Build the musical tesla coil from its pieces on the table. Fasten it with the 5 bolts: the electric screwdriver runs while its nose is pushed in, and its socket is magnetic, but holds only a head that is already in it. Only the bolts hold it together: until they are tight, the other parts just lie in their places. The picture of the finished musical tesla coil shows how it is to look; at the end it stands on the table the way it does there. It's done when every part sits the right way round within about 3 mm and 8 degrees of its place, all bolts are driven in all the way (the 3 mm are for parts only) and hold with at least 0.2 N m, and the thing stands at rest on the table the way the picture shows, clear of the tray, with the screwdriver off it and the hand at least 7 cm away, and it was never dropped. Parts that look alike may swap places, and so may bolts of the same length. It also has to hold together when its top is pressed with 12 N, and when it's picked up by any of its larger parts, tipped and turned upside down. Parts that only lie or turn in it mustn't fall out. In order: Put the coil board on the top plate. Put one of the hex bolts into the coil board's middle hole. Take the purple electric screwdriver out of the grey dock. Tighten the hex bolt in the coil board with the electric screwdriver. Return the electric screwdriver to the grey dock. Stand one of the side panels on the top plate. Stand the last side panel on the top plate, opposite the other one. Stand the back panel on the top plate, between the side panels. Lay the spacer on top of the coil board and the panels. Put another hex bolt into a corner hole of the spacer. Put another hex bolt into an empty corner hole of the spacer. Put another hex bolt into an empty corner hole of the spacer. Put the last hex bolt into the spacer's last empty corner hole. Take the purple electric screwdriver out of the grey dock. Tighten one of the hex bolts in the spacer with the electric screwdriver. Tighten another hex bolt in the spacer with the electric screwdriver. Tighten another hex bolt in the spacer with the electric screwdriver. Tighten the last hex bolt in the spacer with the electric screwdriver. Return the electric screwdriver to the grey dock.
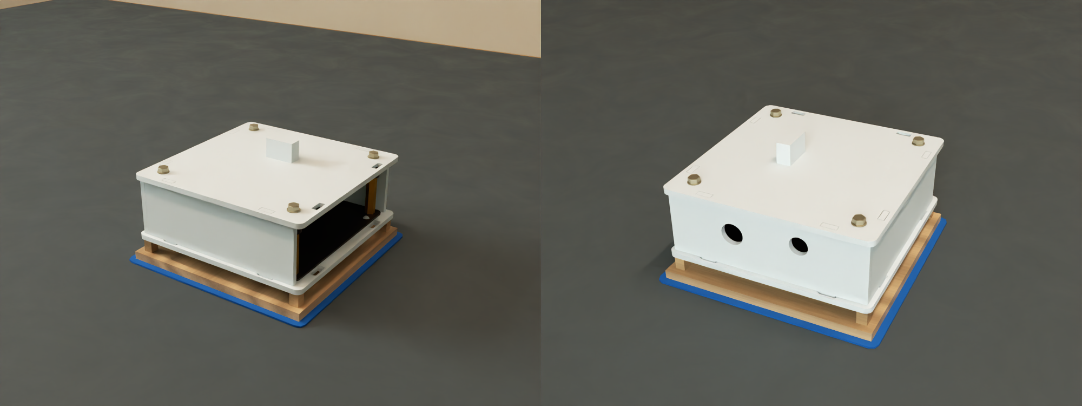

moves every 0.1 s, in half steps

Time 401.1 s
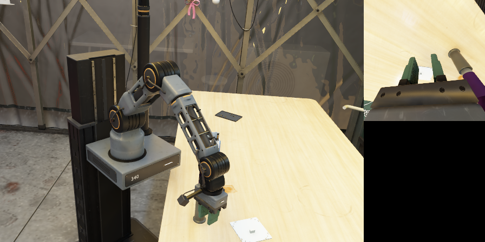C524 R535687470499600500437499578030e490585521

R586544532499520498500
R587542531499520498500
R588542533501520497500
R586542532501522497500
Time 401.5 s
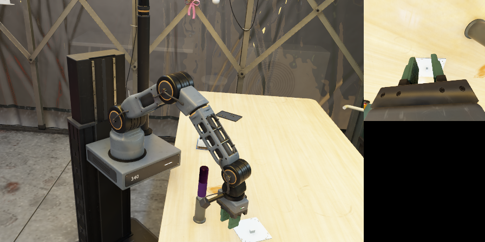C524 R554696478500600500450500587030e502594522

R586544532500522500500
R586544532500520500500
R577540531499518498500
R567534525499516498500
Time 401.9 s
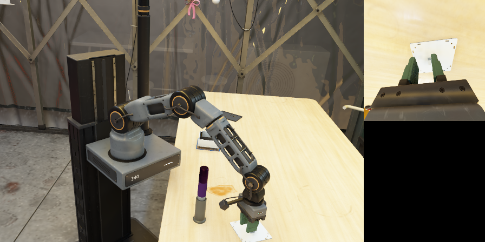C524 R572706484500600500463500593030e513607523

R554526520501512497500
R538520514501508497500
R522512507499506498500
hold
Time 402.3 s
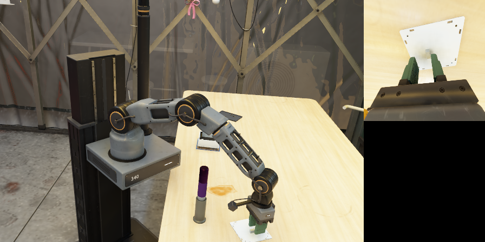C524 R579709487500600500469500595030e518614525

hold
hold
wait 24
R499502503
R498508508501498502500
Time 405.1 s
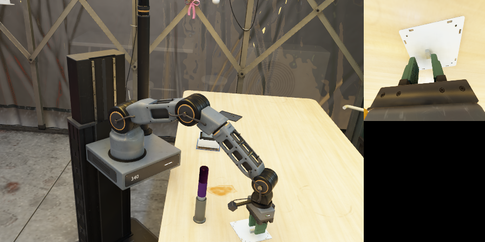C524 R579710487501600500469500595030e518614525

R497512509
R497514509
R497514507
R499512503
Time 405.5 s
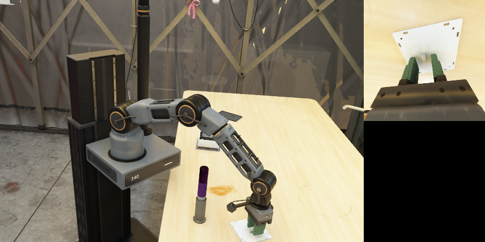C524 R578713489500600501468499595030e519615525

R498508501
R498504501
R500502500
R500502500500500500470
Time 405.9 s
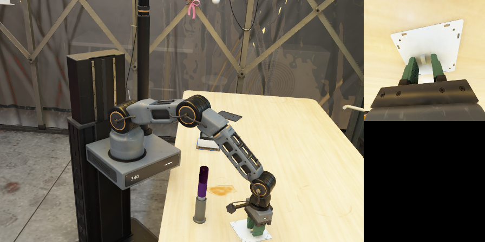C524 R578714489500600501468499595030e519616525

R500500500
hold
hold
hold
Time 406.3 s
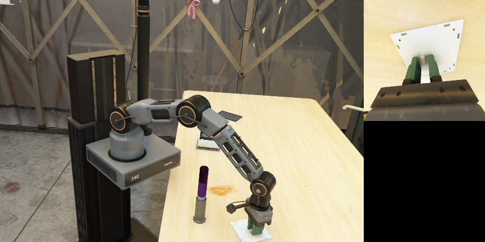C524 R578714489500600501468499595015e519616525

hold
hold
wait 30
R500498500
R499488503500498500500
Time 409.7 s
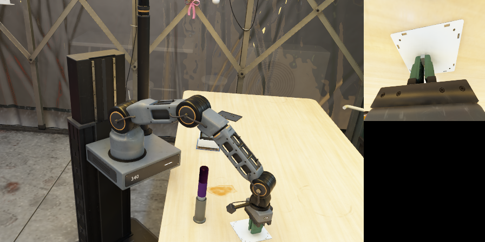C524 R578714489500600501468499595007e519616525

R498478508502494499500
R495472525501488497500
R491474544501480497500
R488478563501472497500
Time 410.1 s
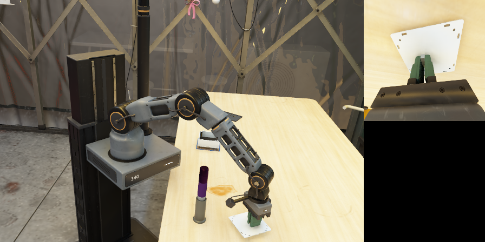C524 R577708495502600501460500592007e517608528

R486482576501464497500
R482488589499460496500
R479490595499458496500
R478490598499456496500
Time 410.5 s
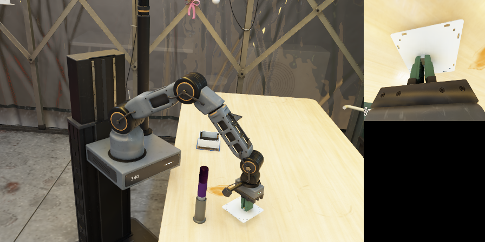C524 R574706513505600501435502576007e515597538

R478488598499456496500
R477488596499456496500
R479488595498456497500
R481488596497456499500
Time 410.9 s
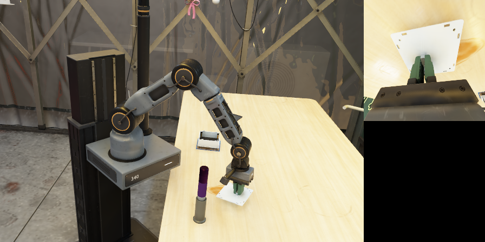C524 R569703535508600501414506550007e512589548

R484488596498454501500
R483486597498454501500
R480484597498456501500
R478484598497456502500
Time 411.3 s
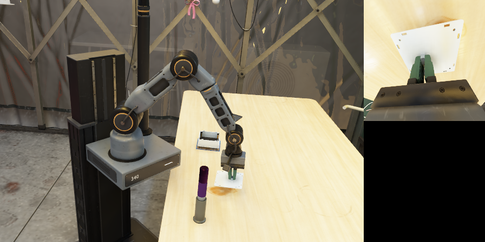C524 R565700556507600501402507518007e509584560

R481484599498454504500
R484484596498454504500
R486486595499456503500
R484486596499456503500
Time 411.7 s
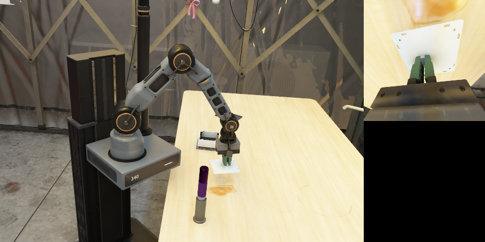C524 R561697577505600501402505483007e506581570

R483486597498454504500
R483486597498454504500
R481486596499454503500
R481490596501454502500
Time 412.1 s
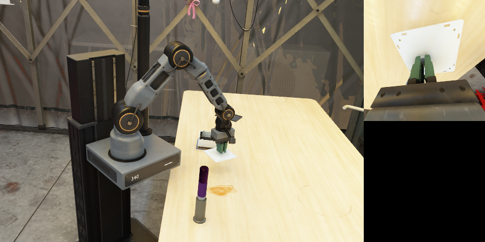C524 R557694599502600500413502450007e503581580

R480494597501456502500
R481498596499456503500
R483500595499454503500
R481500596501454502500
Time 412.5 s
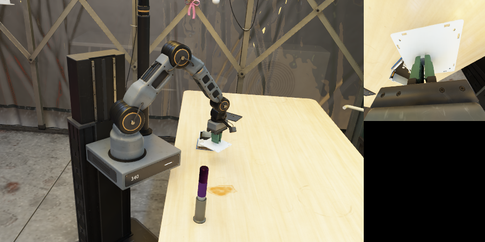C524 R553693620500600500436500423007e501583590

R478500598501454502500
R478500598500456500500
R480500597500456500500
R480500587501460502500
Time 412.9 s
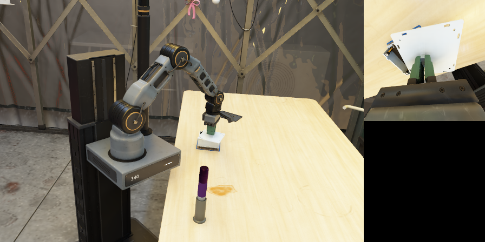C524 R548693642500600500466500406007e499588601

R484502575501466502500
R490502557502474499500
R492502539502482499500
R495500518500490500500
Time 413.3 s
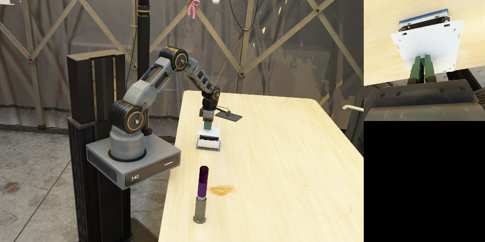C524 R546694655500600500486500401007e499592607

R499500506
hold
hold
hold
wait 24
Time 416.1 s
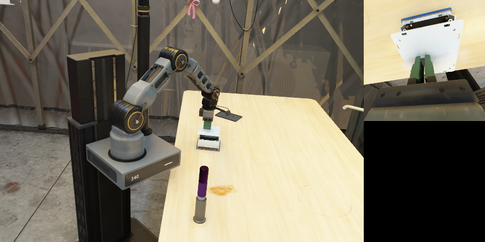C524 R545694655500600500487500401007e499592608

R503508498
R507518496
R506522494
R504520495501500497500
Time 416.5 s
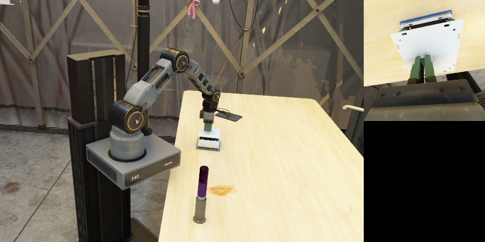C524 R546697655500600500487500401007e500594608

R503514498
R500508500
R500504500
hold
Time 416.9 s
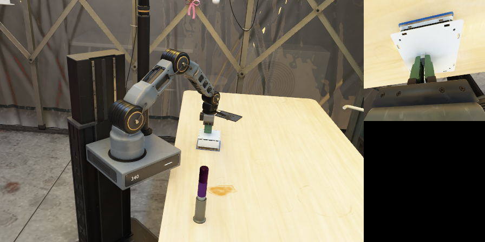C524 R547699655501600500487500401007e500595609

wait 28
R500500500
hold
hold
hold
hold
hold
hold
R500500500
hold
R501502497500498500500
hold
R500502500500500500500
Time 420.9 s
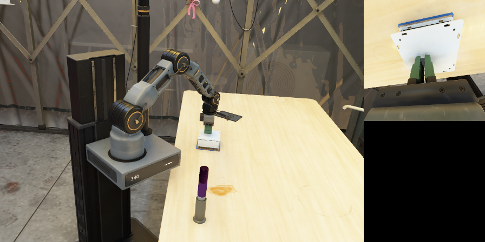C524 R547700654501600500488500401007e501595609

R500500500500502500500
hold
hold
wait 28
R498498501500498500500
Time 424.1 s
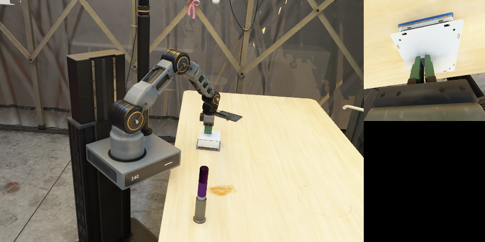C524 R547700654501600500487500401007e501595609

hold
R500498500500500500500
R502500499500502500500
hold
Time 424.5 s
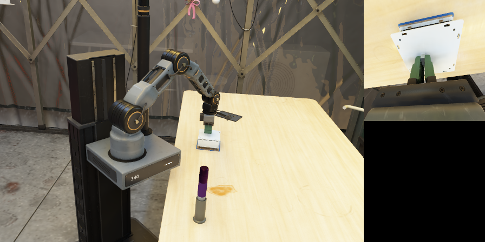C524 R547699654501600500488500401007e501595609

hold
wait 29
R497500499
R498500501
hold
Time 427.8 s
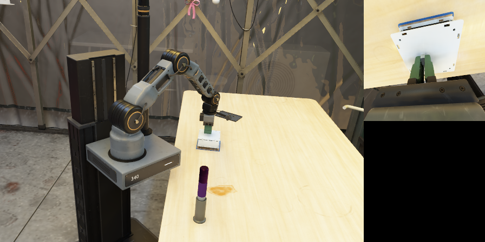C524 R547700655501600500487500401007e501595609

hold
hold
hold
hold
hold
hold
hold
hold
hold
hold
hold
hold
hold
hold
hold
hold
hold
hold
hold
hold
hold
hold
hold
hold
hold
hold
hold
hold
hold
R501500497
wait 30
R500500500
hold
R498498501
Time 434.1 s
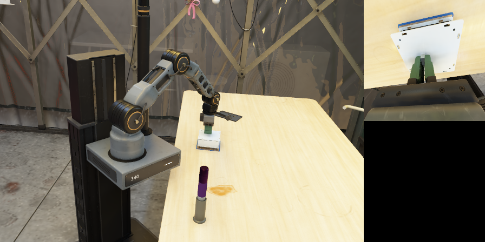C524 R547700654501600500487500401007e501595609

hold
hold
hold
R502500499
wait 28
R500500500
hold
R499500498
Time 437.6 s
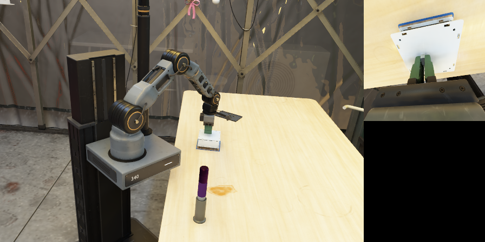C524 R547700654501600500487500401007e501595609

hold
R500500500
hold
hold
R500498500
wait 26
R500500500
hold
R499498498
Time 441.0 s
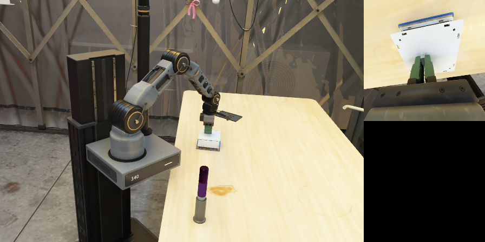C524 R547700654501600500487500401007e501595609

hold
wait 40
R500498500500502500500
hold
R500500500500500500500
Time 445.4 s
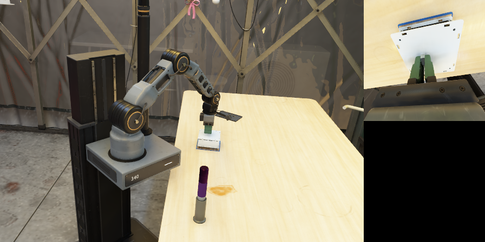C524 R547699654501600500487500401007e501595608

hold
hold
hold
hold
hold
hold
hold
hold
hold
hold
hold
hold
hold
hold
hold
hold
hold
hold
hold
hold
hold
hold
hold
hold
hold
hold
hold
hold
hold
R500500500500498500500
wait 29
R500500500
R500504500
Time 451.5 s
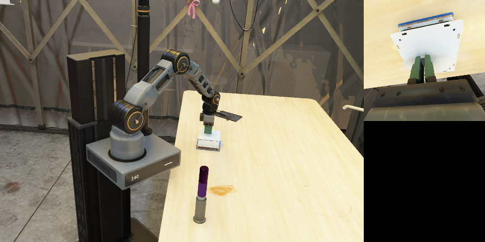C524 R547700654501600500488500401007e501595609

hold
R500502500
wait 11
R500500500
R500504500
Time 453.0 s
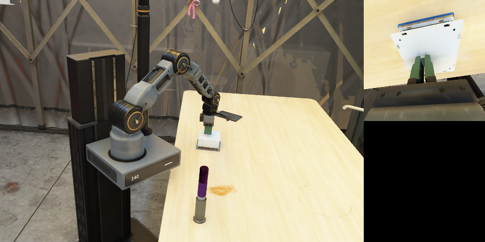C524 R547700654501600500488500401007e501596609

R500506500
R500504500
R500506500
R500508500
R500500500
hold
